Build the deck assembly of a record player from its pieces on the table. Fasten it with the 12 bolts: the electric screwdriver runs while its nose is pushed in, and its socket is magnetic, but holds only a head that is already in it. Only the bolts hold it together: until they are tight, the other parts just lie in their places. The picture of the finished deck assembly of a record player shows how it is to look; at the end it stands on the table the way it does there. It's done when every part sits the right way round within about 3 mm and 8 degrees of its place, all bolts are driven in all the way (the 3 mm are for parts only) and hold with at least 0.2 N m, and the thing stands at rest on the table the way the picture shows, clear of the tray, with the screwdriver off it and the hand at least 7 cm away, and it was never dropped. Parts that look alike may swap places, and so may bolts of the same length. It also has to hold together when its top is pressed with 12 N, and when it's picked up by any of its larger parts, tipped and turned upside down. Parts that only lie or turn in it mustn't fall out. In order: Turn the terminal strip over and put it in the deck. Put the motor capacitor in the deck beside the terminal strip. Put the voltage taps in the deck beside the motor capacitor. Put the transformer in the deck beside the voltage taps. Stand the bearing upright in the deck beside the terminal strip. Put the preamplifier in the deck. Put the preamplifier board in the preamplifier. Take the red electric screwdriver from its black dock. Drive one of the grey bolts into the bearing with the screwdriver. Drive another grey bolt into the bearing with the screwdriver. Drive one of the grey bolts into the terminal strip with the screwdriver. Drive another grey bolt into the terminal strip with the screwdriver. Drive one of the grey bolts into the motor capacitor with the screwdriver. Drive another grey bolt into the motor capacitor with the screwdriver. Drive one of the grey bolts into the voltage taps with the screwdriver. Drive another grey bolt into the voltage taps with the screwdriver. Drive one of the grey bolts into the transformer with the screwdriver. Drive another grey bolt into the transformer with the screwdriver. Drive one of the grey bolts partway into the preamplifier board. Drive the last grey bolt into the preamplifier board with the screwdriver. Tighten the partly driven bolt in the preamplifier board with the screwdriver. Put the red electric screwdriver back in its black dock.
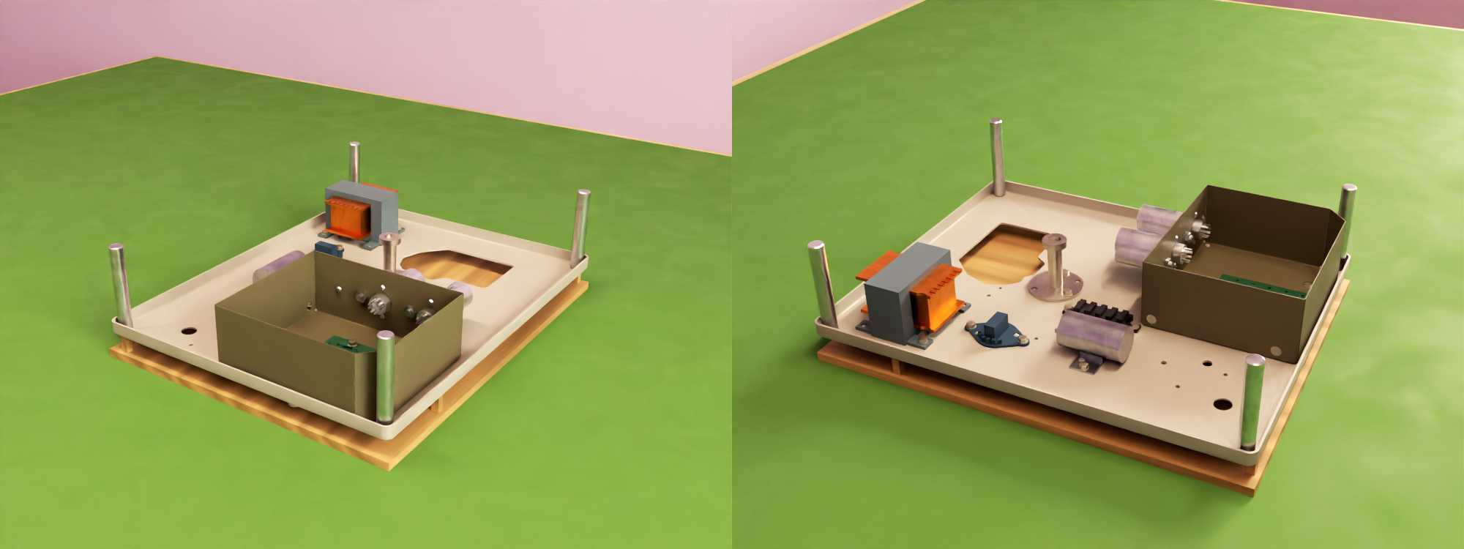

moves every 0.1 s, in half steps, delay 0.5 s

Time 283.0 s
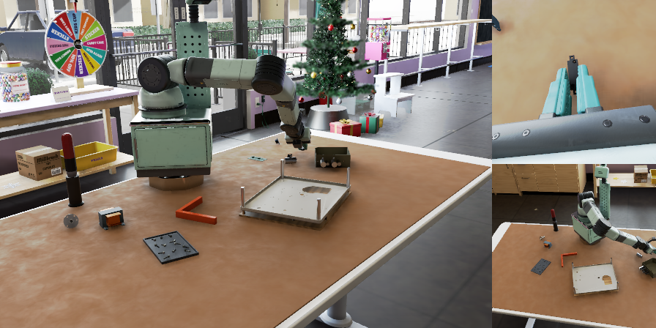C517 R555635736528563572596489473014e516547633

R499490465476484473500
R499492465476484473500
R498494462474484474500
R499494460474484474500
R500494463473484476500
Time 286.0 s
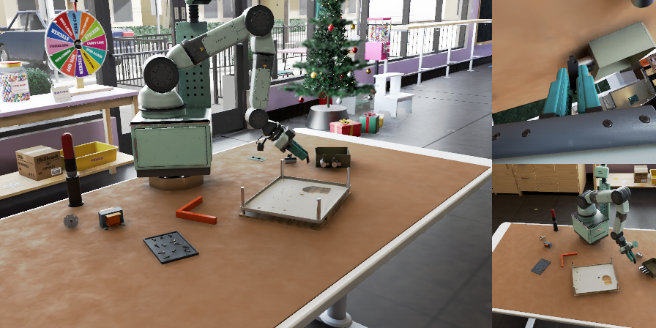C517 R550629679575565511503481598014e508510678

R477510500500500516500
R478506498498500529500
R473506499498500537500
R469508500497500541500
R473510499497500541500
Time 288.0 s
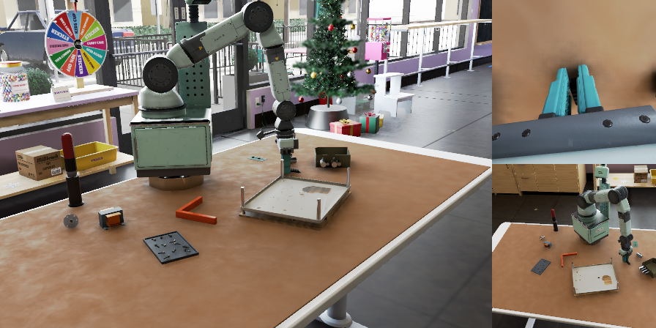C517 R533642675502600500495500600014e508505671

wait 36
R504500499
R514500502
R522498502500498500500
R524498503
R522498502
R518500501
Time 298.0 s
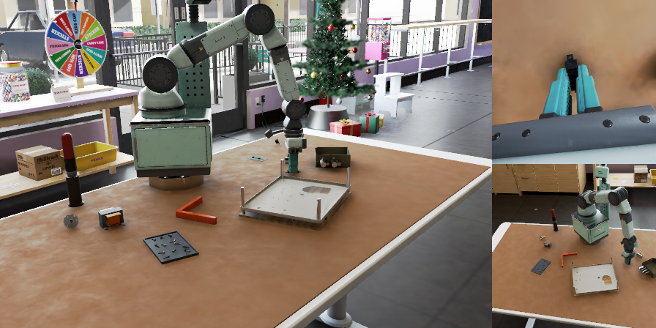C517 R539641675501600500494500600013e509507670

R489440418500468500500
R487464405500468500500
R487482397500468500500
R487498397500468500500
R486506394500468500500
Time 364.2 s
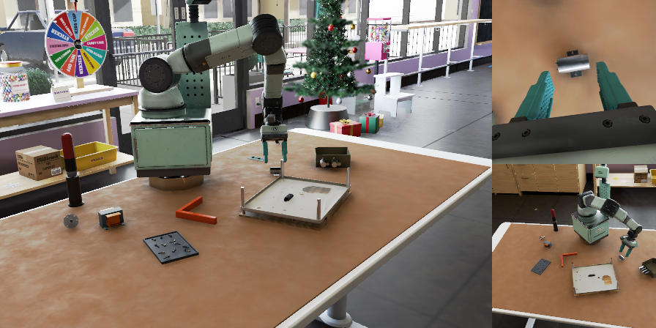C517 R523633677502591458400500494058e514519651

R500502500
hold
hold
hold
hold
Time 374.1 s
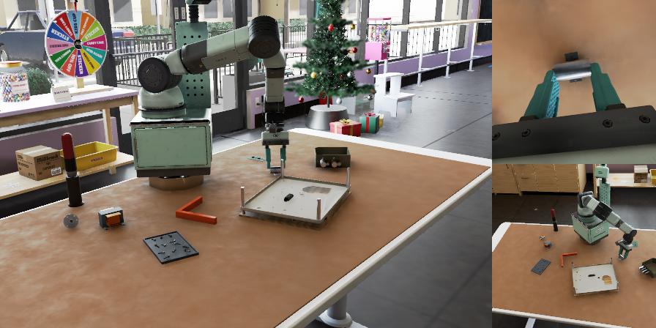C517 R523637675501597474400499494043e512520637

R493448407502464501500
R492470400501466502500
R493488392502466501500e429476426
R493500390500466500500
R492510394498468499500
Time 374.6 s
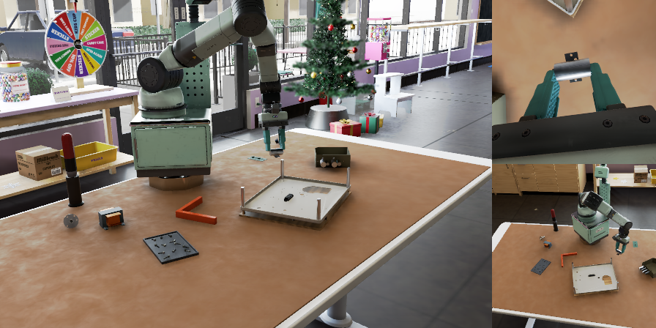C517 R522617666507597478405500470043e502503628

R492520394498468499500
R493528392499466498500
R493534396499466498500e451522439
R493540398499466498500
R495546407499466498500
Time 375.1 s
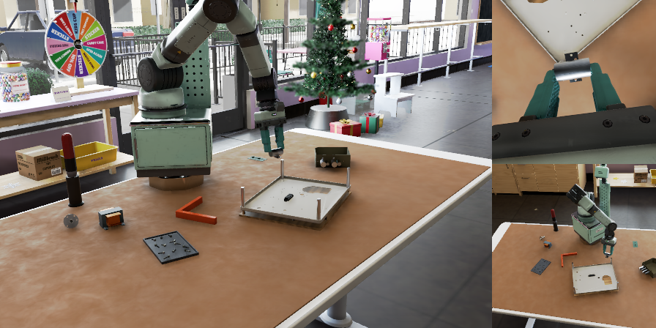C517 R520612639513598482418500443043e482492609

R495552420497464497500
R495554434497468497500
R497544466499482498500
R497532487498492499500
R501516498
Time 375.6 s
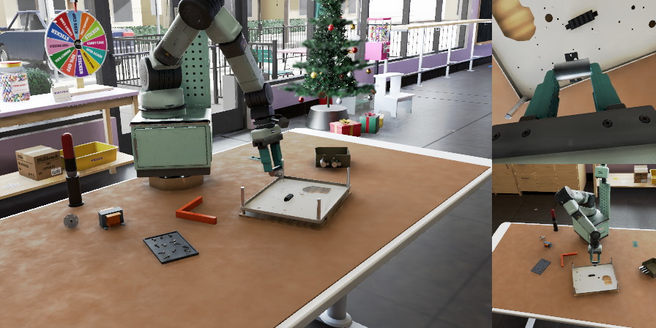C517 R518621612519597486439500421043e470496595

hold
hold
hold
hold
hold
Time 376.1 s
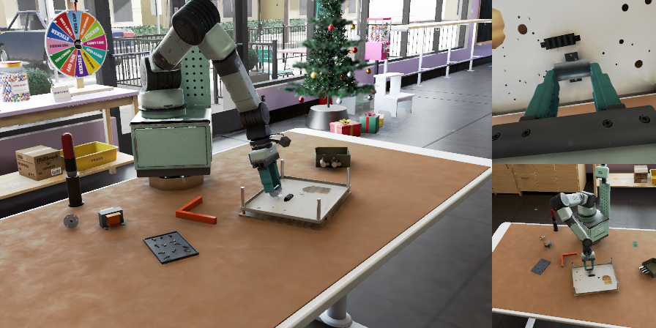C517 R517632601523597488455499411043e466506586

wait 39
R500502500
R500504500
R500506500
R500508500
R500506500
R500504500
hold
R500502500
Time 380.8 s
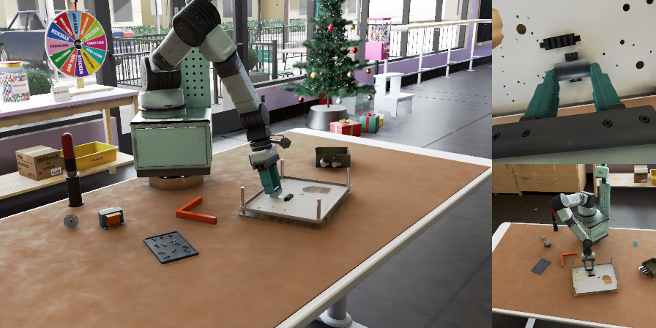C517 R517633601523597488455499411043e467507586

R500500500
hold
hold
hold
hold
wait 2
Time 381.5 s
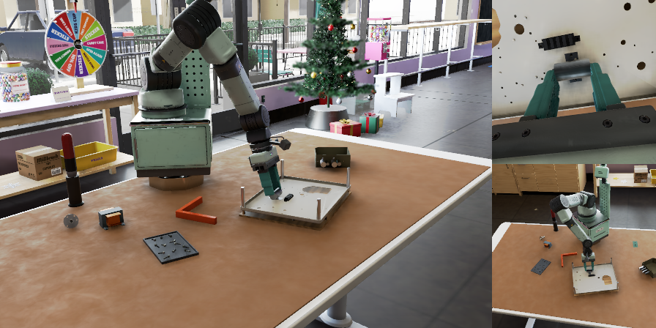C517 R517634601523597488455499411043e467508585

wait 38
R500500500502500501514
R500500500502500501509
hold
hold
hold
hold
hold
hold
hold
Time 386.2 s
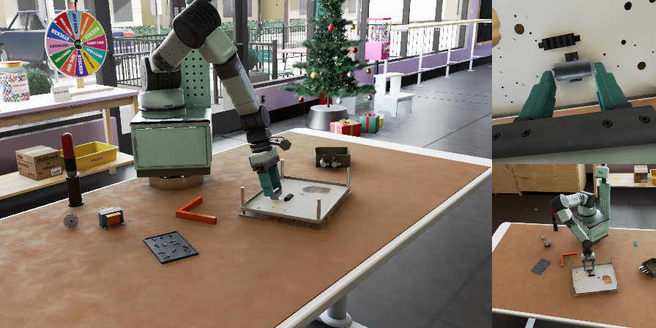C517 R517634601523597488455500411052e467508585

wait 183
R498490501
R495472505502504499500
R496456515506512500500
R500448531510524501500
R507450550515530500500
R511458563516534500500
R519466574518536501500
R523474583518536503500
R525480588515534504470
R526484592515534504500
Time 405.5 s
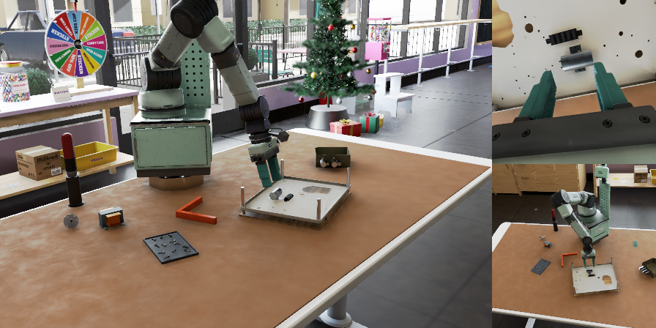C517 R517626604522597490447503415052e465500589

R526488594515534504500
R526490594515536504500e541512524
R525492598515536504500
R524496600515536504500
R520498599515534506500
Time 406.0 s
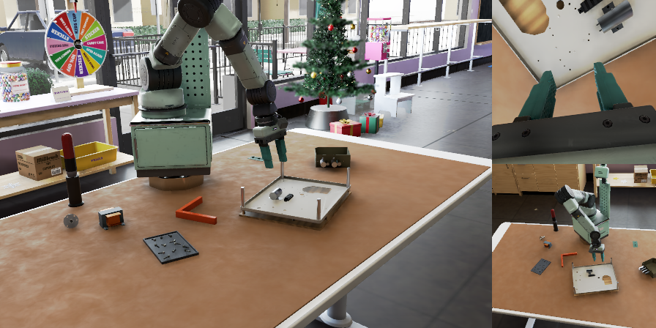C517 R521617624519598498424514437052e470495596

R519498603517536507500
R517500602514536508500
R517502604514534508500
R515502604514534508500e547520548
R510504607514536508500
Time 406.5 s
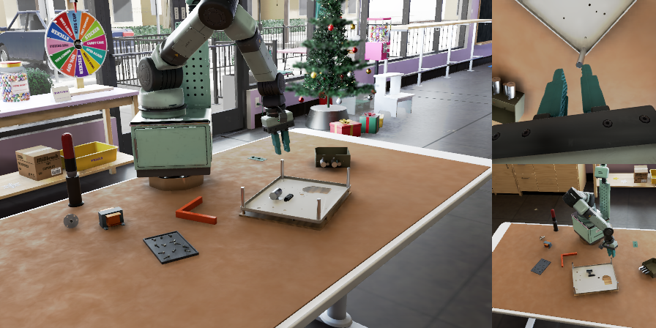C517 R528615649516599506407517466022e482497604

R507504604512536510500
R507506602512534510500e540522557
R505506603514534510500
R503508602513536512500
R500510606513536512500
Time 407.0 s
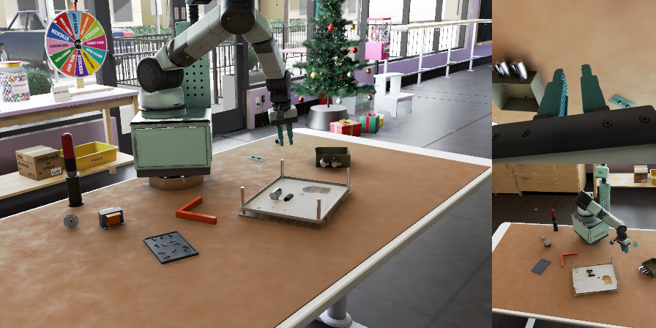C517 R533615676512598515401512499022e495501616

R498510605513536512500
R495510600511534511500
R494512604511534513500e524528569
R492514604513534514500
R491516601512534516500
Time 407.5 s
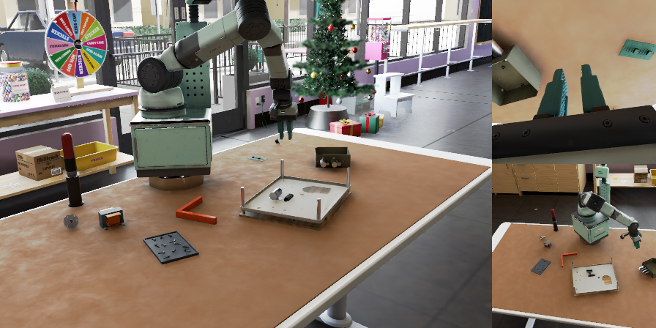C517 R534616702509597523405501531022e505506632

R489518599510534515500
R486520594510534515500
R484520595510534515500
R485522593512534516500e505536566
R486524589510532517500
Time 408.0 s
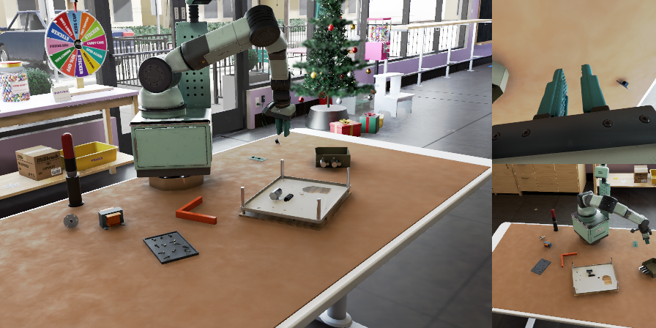C517 R533620729506595530420486559022e512513650

R484526587510532517500
R484530581510532517500
R486534567510532517500
R490532551508526517500
R495528534506518510500
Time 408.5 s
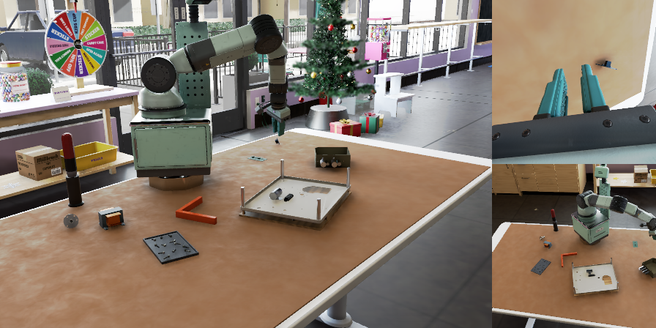C517 R530625754502592538445470578022e514521669

R499520518503510505500
R500510508
hold
hold
hold
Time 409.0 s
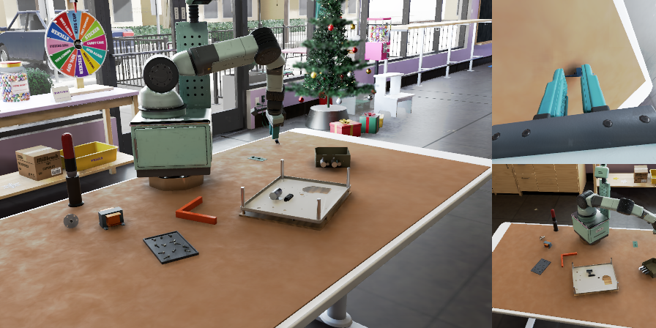C517 R527633774499589545474456586022e514531683

hold
hold
hold
hold
hold
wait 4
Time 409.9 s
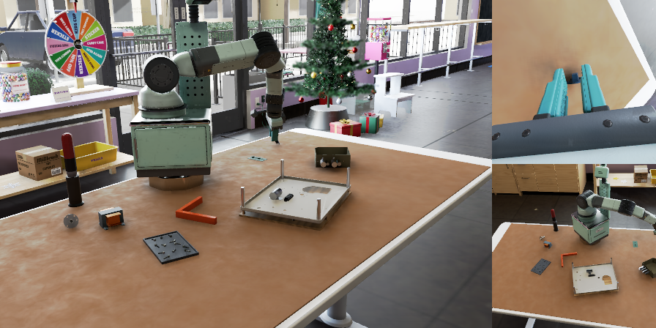C517 R526635776499589546479455587022e514533686

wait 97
R500502500500500500497
R499506502
R498514506
R498516508
R500516506
R501514504
R501512504500502500500
R499506504500502500503
hold
hold
